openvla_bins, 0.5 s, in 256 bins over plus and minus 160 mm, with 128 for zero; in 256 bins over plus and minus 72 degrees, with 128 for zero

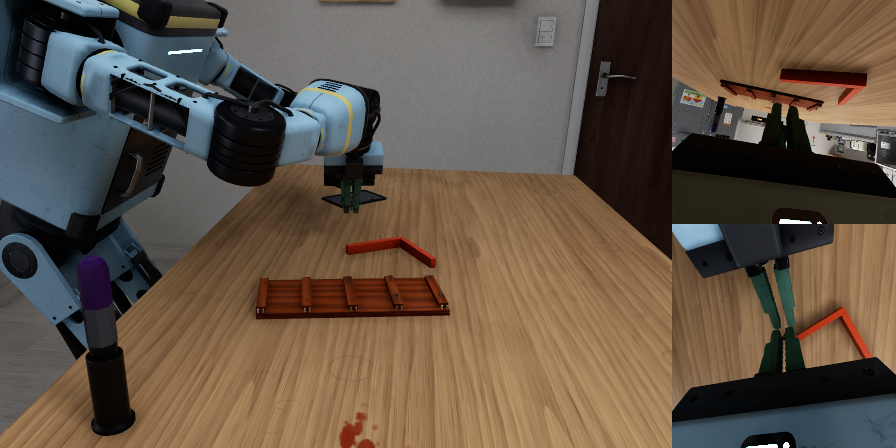R 31 -52 1150, -2 78 63, 100 -1 4, 6. L 32 -37 1184, 3 82 -58, 100 0 4, 9. Base. Camera 431, 1 -95 -32

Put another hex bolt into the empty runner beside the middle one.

128 156 66 123 128 128 0 128 111 186 149 167 118 22 128 128 128
